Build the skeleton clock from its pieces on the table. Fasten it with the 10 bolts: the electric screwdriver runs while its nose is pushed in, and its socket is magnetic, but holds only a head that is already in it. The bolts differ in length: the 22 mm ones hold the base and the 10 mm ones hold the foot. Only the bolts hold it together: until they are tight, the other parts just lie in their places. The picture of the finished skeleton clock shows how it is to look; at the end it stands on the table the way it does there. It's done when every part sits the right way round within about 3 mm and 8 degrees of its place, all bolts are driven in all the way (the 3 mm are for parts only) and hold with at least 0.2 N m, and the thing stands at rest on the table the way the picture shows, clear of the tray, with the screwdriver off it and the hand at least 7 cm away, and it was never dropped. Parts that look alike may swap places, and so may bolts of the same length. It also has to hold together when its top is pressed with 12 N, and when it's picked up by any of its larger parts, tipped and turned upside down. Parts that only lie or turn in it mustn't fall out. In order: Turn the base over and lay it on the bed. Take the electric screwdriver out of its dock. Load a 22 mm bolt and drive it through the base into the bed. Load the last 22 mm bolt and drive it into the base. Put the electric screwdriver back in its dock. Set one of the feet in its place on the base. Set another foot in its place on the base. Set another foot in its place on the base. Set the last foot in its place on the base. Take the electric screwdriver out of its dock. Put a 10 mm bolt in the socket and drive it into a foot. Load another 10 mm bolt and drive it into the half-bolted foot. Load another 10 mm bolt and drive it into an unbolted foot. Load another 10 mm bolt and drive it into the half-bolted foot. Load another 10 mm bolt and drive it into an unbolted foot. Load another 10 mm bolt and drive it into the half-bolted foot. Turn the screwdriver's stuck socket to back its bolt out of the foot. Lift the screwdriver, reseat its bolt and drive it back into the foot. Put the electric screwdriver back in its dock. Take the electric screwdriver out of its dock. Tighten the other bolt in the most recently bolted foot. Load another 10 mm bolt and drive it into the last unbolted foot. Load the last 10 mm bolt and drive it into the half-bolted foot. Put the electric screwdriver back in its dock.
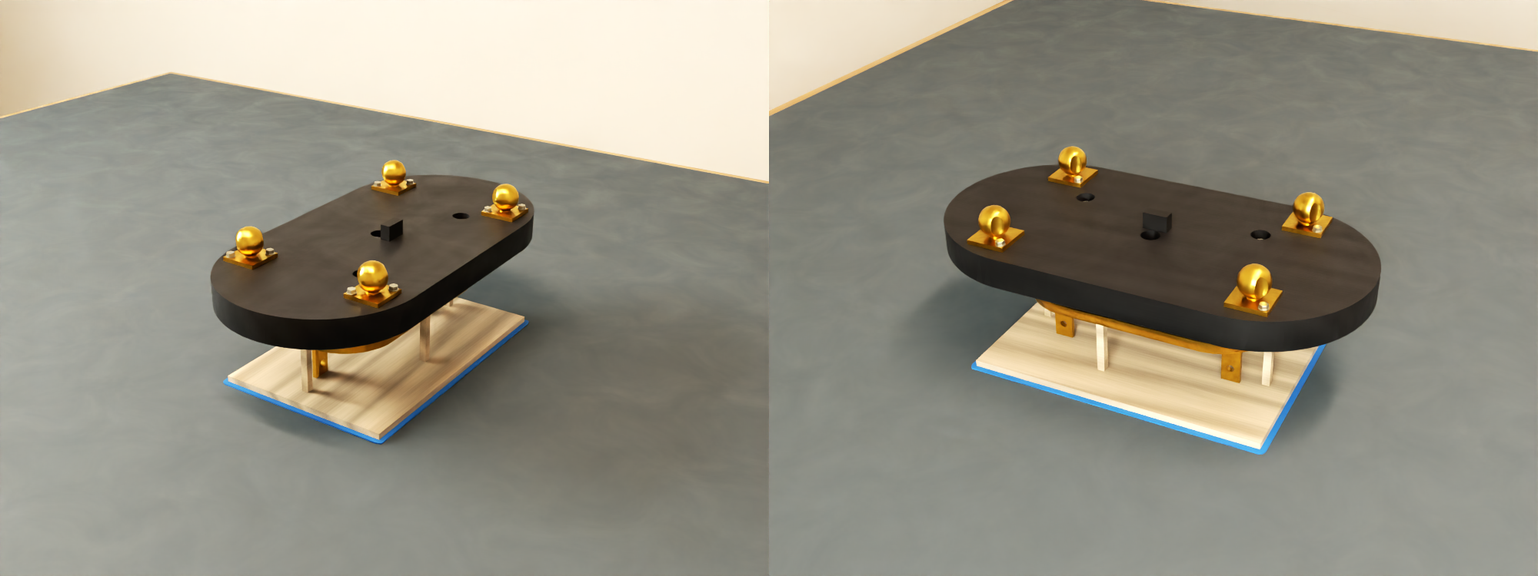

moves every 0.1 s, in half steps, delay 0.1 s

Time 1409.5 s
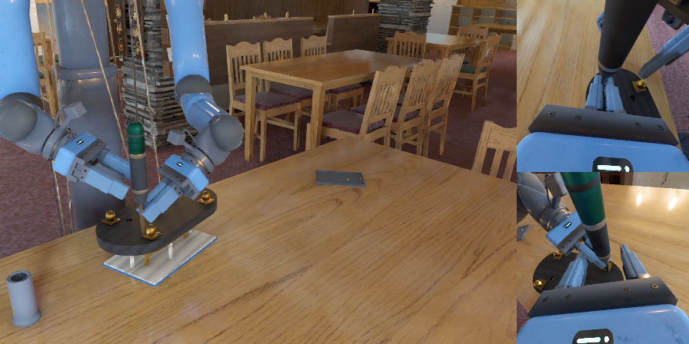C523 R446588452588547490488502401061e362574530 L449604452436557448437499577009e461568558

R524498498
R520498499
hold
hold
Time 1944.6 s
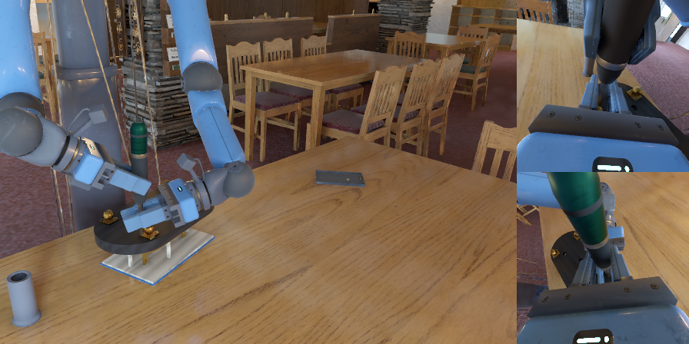C523 R450587453573554541546505411030e375569501 L440606450410523463461494592016e469557539

hold
hold
hold
hold
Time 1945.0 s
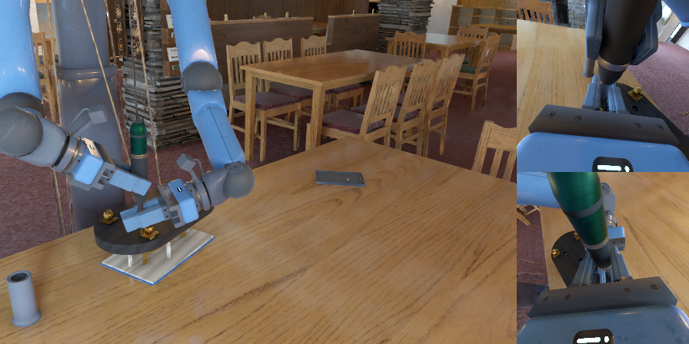C523 R450587453573554541545506411030e375569500 L440606449410523463461494592014e469556538

hold
hold
hold
hold
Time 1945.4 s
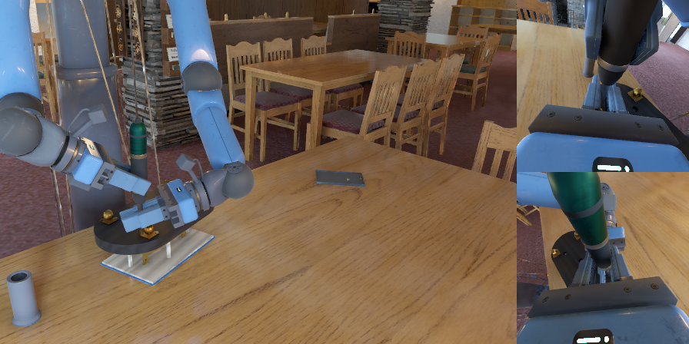C523 R450587453573554541545506411030e375569501 L440606449410523463461494592014e469556538

hold
hold
hold
hold
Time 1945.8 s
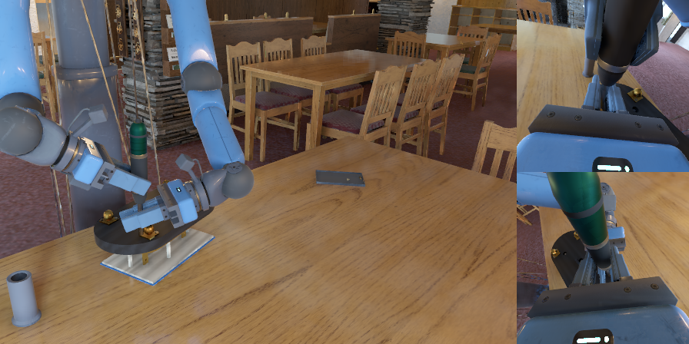C523 R450587453573555541545506411030e375569501 L439606449410523463461494592014e469556538

L505500505500498498500
R502498502498500498500 L507500503498490500500
R501498504 L506500501498484500500
R501500504496500499500 L506502501498482500500
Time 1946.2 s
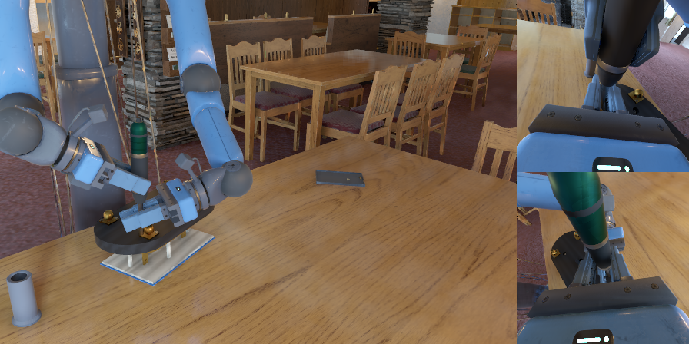C523 R450587453573555540545505411030e375569501 L440606449412523459457495590014e468558540

R501498504495500497500 L507500503498482500500
R501498504495500497500 L507502503498482500500
L507502503498482500500
R501498504497500494500 L509502505500482500500
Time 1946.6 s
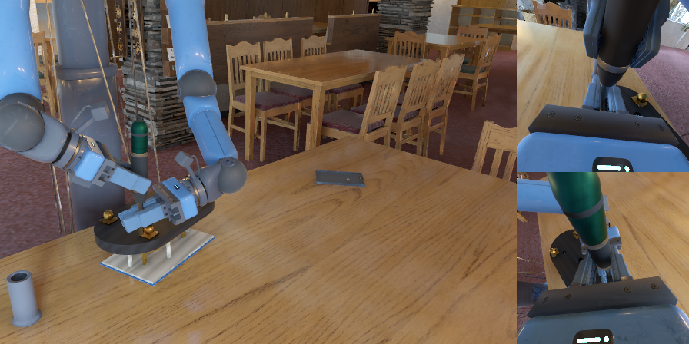C523 R450587453573556539545503411029e374570502 L440606448418522447445497584014e465563549

L509502505500482500500
L509502503500482500500
L507500503502482500500
L507500503502482502500
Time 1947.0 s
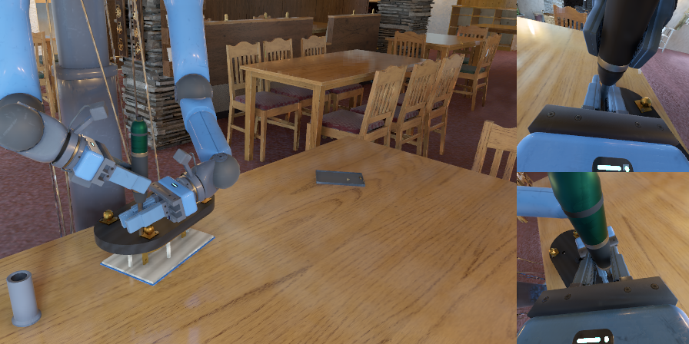C523 R450587454573556538545502411029e374570503 L441606447426523437435497576014e462567556

L509500503502482502500
L507500503502482500500
L507500503502484502500
L507500503503484504500
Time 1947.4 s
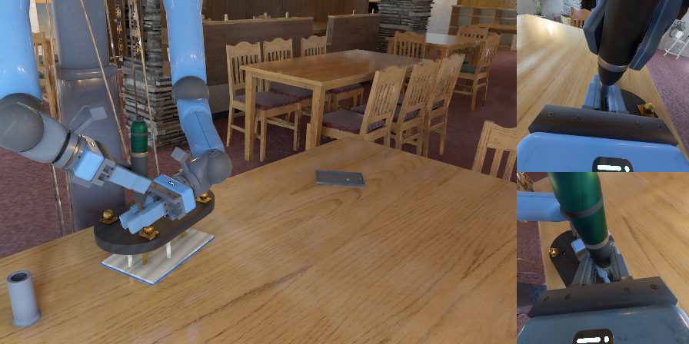C523 R450587454574556538545502411029e374570503 L442606447435523428425496566014e459570562

R502500502 L507500503502482502500
L507500505502482502500
L507500505502482502500
L507500505502482500500
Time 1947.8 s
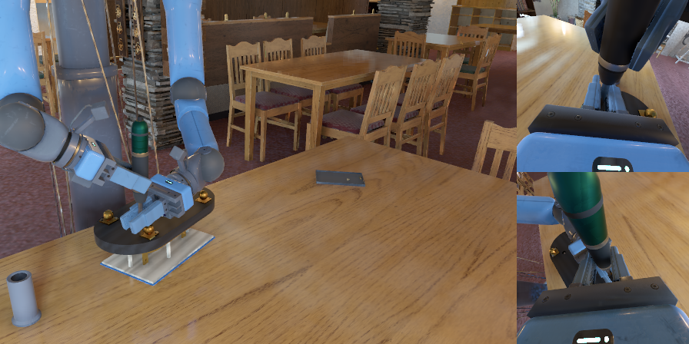C523 R450587454573556539546503411029e374570502 L443606446445523420417495556014e457571567

L505500505502484502500
L505502503503482504500
L505500505502484502500
hold
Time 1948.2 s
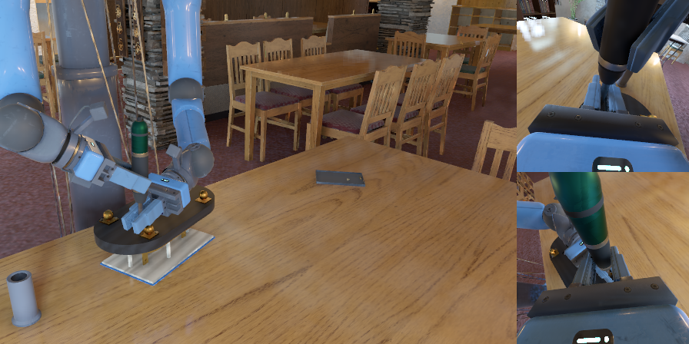C523 R450587454574555539545502411030e374570502 L444606446457524413410495543014e454572572

hold
hold
hold
hold
